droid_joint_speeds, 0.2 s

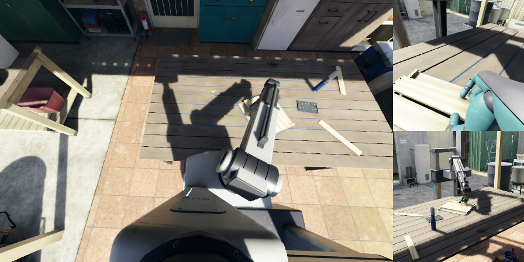R joints 28 71 176 -1 -109 -130, 466 -258 29, -37 -33 -87, -41 90 -17, 13, tips 17 24 105, 18 72 104, 7 33 70, -8 29 64, -17 31 56. Torso joints 690. Base. Camera 10 172 884, 36 1 -93, 3 -100 0

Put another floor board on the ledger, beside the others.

[0.00, -0.03, 0.007, 0.00, 0.03, 0.00, 1.00, 0.000, 0.000, 0.000, 0.000, 0.000, 0.000, 0.000, 0.000, 0.000, 0.000, 0.000, 0.000, 0.000, 0.000, 0.000, 0.000, 0.000, 0.000, 0.00]
